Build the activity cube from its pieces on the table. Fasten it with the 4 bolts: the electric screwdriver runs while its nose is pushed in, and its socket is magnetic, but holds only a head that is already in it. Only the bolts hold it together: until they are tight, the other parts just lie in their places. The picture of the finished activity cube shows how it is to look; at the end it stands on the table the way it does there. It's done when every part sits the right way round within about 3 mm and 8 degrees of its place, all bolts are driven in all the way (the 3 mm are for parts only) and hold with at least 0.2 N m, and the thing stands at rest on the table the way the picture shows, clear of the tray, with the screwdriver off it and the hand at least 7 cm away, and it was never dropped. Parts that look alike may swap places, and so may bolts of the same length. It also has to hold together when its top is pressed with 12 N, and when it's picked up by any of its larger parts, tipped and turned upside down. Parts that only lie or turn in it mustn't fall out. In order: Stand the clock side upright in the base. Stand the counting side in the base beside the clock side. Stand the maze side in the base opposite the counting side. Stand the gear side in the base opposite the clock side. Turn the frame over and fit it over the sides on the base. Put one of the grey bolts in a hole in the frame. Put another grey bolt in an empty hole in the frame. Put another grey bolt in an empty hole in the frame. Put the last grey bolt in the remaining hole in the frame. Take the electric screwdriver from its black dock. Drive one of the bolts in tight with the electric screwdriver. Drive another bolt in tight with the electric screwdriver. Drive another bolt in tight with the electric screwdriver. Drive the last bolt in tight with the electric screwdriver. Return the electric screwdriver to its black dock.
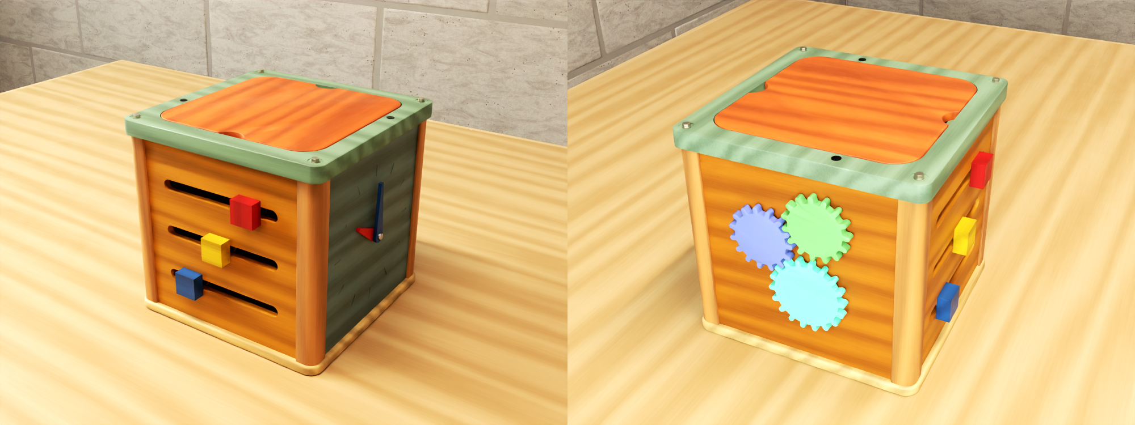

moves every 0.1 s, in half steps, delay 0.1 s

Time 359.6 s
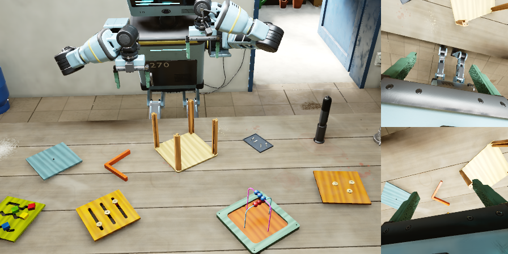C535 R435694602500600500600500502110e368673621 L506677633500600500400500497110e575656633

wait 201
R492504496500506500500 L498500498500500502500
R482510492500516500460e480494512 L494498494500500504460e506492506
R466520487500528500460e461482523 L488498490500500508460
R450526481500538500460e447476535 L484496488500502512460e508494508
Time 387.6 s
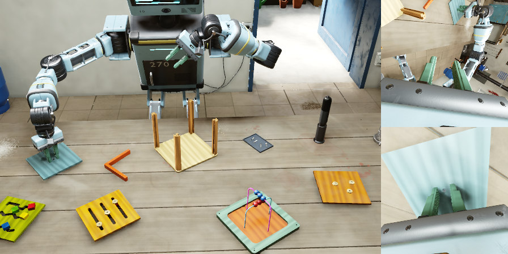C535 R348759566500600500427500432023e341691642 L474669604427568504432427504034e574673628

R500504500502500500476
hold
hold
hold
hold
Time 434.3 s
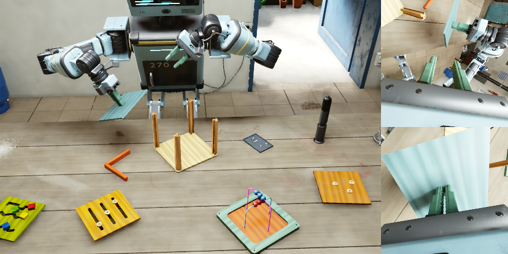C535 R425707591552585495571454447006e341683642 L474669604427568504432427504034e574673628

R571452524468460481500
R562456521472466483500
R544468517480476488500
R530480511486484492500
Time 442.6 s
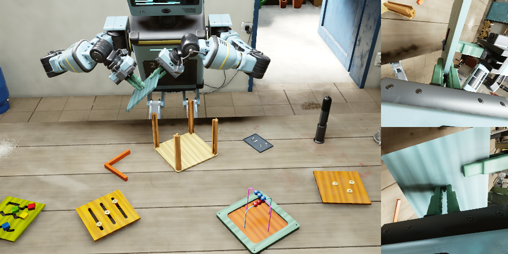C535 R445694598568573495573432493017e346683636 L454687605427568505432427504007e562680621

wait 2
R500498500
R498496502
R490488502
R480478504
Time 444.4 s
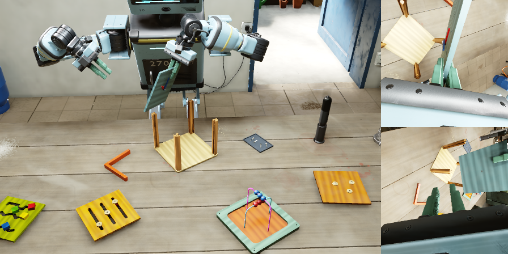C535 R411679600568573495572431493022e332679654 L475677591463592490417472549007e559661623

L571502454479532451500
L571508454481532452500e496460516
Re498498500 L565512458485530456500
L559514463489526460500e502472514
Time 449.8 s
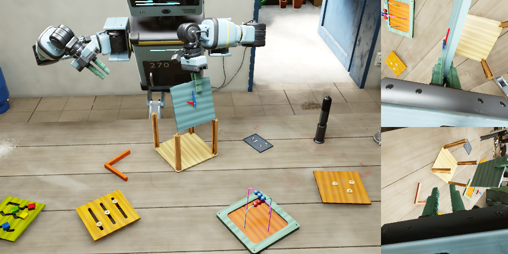C535 R410679600568573495573432493022e332679655 L501684573515595472447531579007e558650626

L500510502e500498502
L500508502502500500500
L498506500
L498506500
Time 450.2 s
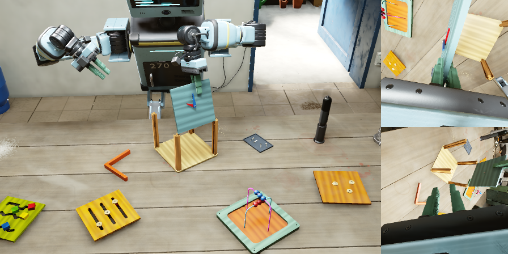C535 R410679600568573495573431493022e332679654 L501686574515595473447531579007e558650626

L500508500
L500508500
L500500500
hold
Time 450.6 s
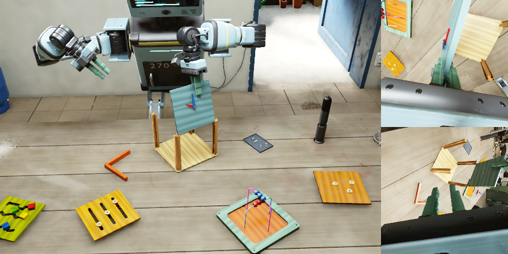C535 R410679600568573495573431493022e332679654 L500687574515595473447531579007e558651626

hold
hold
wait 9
L502500500
L504500502498498500500
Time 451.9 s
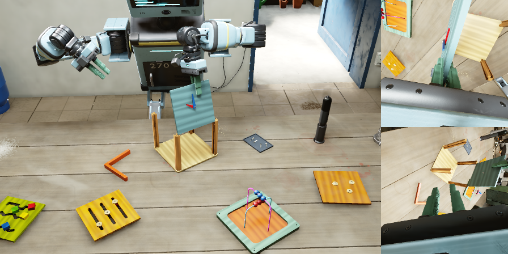C535 R410679600568573495573432493022e332679654 L501687574515595473447531579007e558651626

L504500504
hold
L502500502500498500500
L500502500
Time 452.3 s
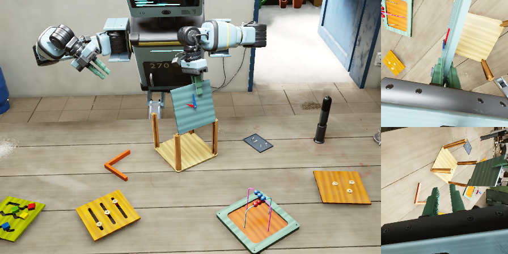C535 R410679600568573495573432493022e332679654 L501687574515595473447531579007e559651626

L498502502500496500500
L498504502502496498500
L496502500
L496502500504498498500
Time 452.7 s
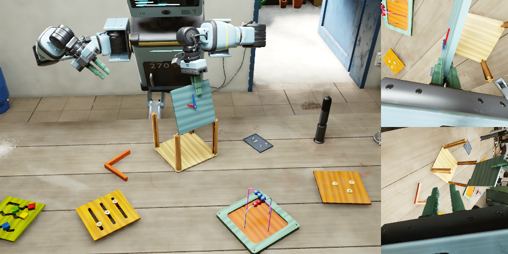C535 R410679600568573495573432493022e332679654 L501688574517595473445532577007e558651626

L496502500
L496502500504500500500
L498502502504502500500
L498502502502504500500
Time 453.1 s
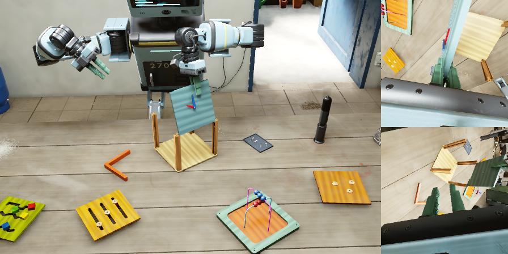C535 R410679600568573495573432493022e332679654 L500688574518595474446532578007e556651626

L498502502502504500500
L500500500504504502500
L502500496508502504500
L504498494510500504500
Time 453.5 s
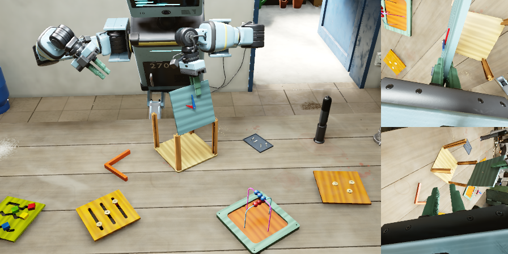C535 R410679600568573495573432493022e332679654 L500688574517595475448531579007e556651626

L504498494508500504500
L504500494508500506500
L504500494508500506500
L502500494508500504500
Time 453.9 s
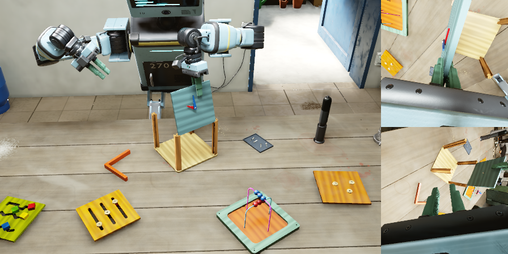C535 R410679600568573495573432493022e332679654 L501688572514597480447524581007e556652625

L502500494508500504500
L502500494508500506500
L504500492510500506500
L504502492510500506500
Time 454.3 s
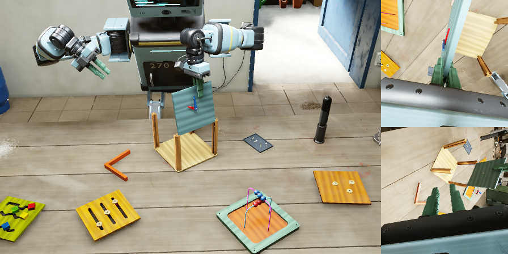C535 R410679600568573495573432493022e332679654 L502687571511598485446518582007e556653625

L504502492508500504500
L504502494508500504500
L504504492508500504500
L504504492508500504500
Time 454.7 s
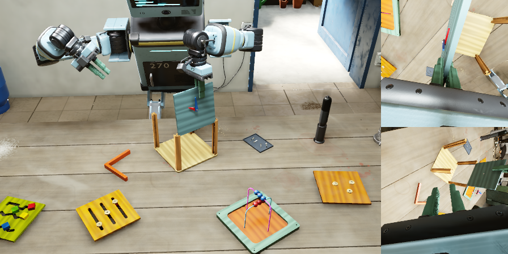C535 R410679600568573495573432493022e332679654 L503687569507599490445512583007e555654624

L506502492508500504500
L506502492508500504500
L506502492506500504500
L506500492506500504500
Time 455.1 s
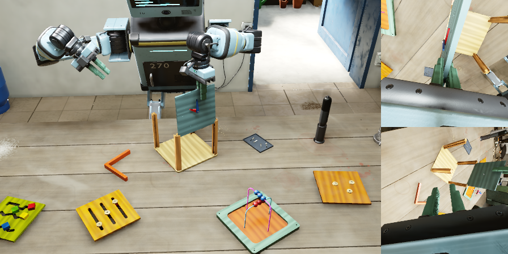C535 R410679600568573495573432493022e332679654 L505688567504600496445505583007e553655623

L506500492506500504500
L504500494504500504500
hold
hold
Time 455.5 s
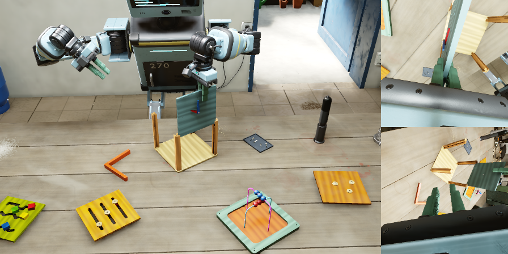C535 R410679600568573495573432493022e332679654 L506688566501600500445500584007e552656622

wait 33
L500500500
L500506500
L498512500
L498522500
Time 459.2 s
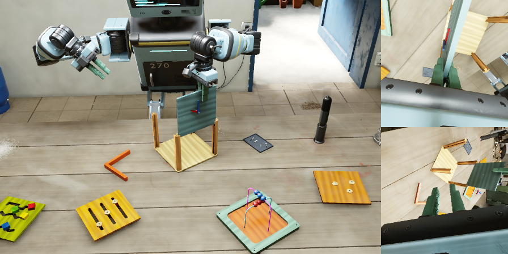C535 R410679600568573495573432493022e332679654 L506689566501600500445500583007e553657622

L498530500
L500540500e508514498
Re500500500 L500548500
L500554500
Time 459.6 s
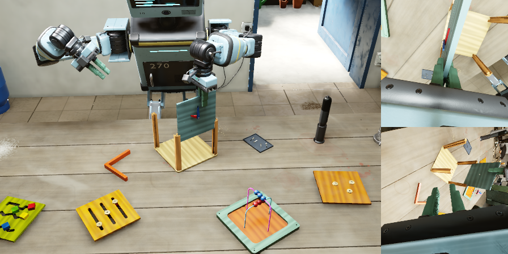C535 R410679600568573495573432493022e332680654 L505696566501600500445500583007e554659622

L498556500500500500500
R500502500 L498566500
L500564500
L500562500
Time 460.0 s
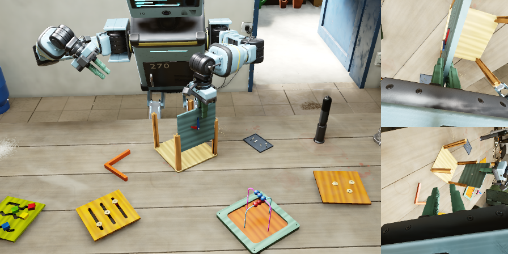C535 R410679600568573495573432493022e332679654 L505707566501600500445501583007e557666621

L502560500
L500556500
L500548500e504518498
Re500500500 L500532502
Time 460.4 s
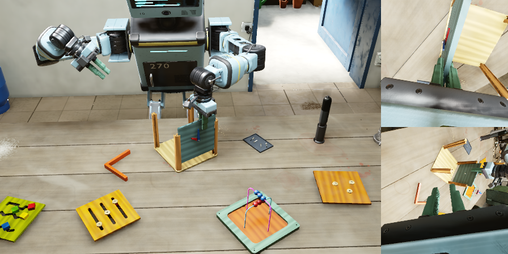C535 R410679600568573495573432493022e332679654 L505722566501600500445500583007e558673620

L500518502
L498506500
hold
hold
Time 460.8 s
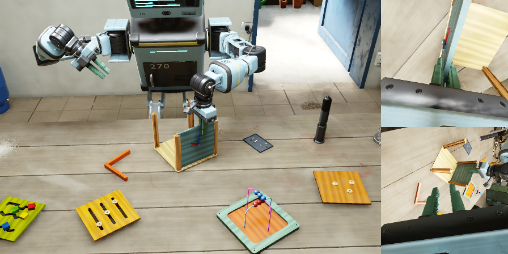C535 R410679600568573495573432493022e332679654 L505727566501600500445500583007e559674620

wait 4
L500500500
L500504500
L500508500
L500508500
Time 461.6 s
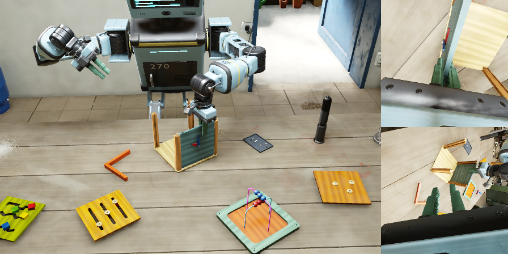C535 R410679600568573495573432493022e332679654 L505728566501600500445500583007e559674620

L500508502
L502510502
L500500500500500500500
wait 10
L500500502
L500500502502498500519
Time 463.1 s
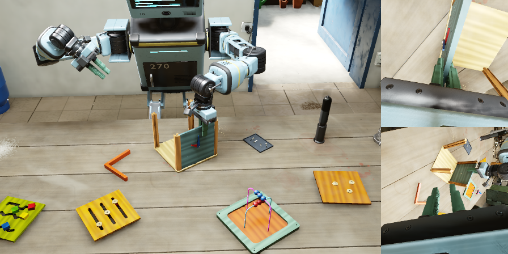C535 R410679600568573495573432493022e332679654 L505729566501600500445500583007e559675620

hold
L500500500500500500500
hold
hold
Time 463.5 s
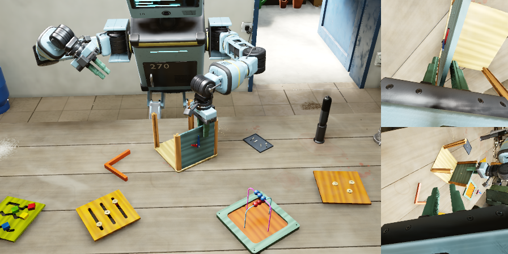C535 R410679600568573495573432493022e332679654 L505729566501600501445500583026e559675620

L500498500
L500492500
L500482500
L498470500
L498454498
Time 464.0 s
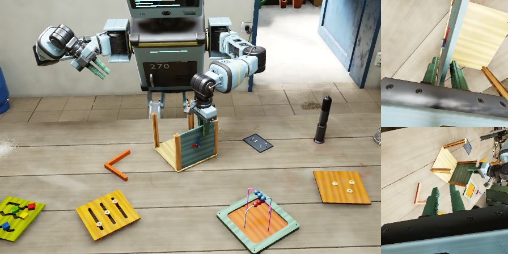C535 R410679600568573495573432493022e332679654 L505726566501600501444500583026e559674620

L500442498
L500440498
L498446500
L498458500e492474502
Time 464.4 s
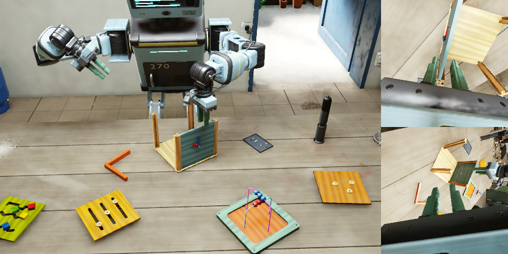C535 R410679600568573495573432493022e332679654 L505714566500600501445500583026e558669621

L500472502
L502486502
hold
hold
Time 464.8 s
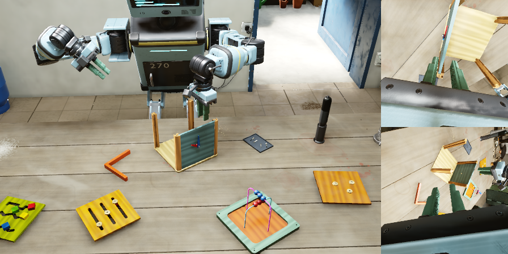C535 R410679600568573495573432493022e332678655 L505709566501600501445500583026e557665621

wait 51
B501500500
B507498500
B519495500
B533492500
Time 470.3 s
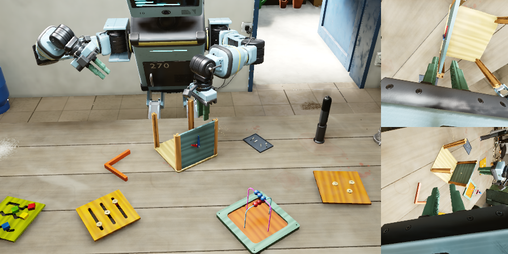C535 R410679599568573495573432494022e331678653 L505708565501600500444500583026e557665620

B545490500
B553488500
B558487500
B559486500
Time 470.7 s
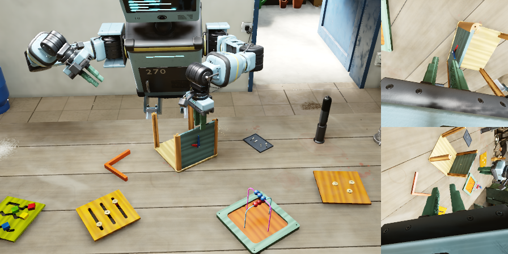C535 R406679580568573495573432493022e327678635 L501709547501600500444500583026e553665602

B556486500
B550488500
B541491500
B530493500
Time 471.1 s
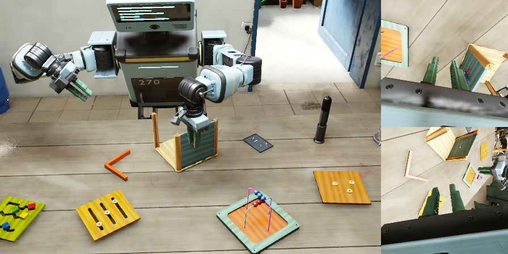C535 R400679555568573495573431493022e322678610 L496709521501600501444500583026e548665577

B516496500
hold
hold
hold
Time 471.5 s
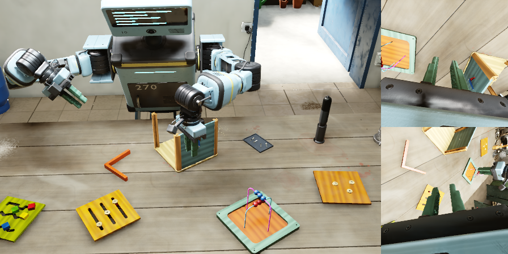C535 R398679546568573495573431493022e320678602 L494709512501600501444500583026e546665568

hold
hold
hold
hold
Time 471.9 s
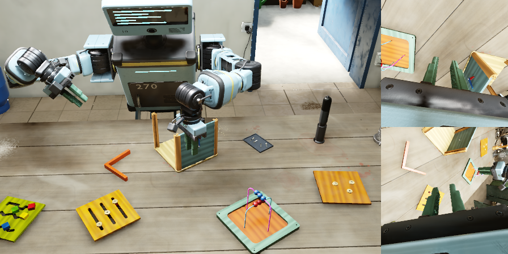C535 R399679547568573495573432493022e321678602 L494709513501600501444500583026e546665569

hold
hold
hold
hold
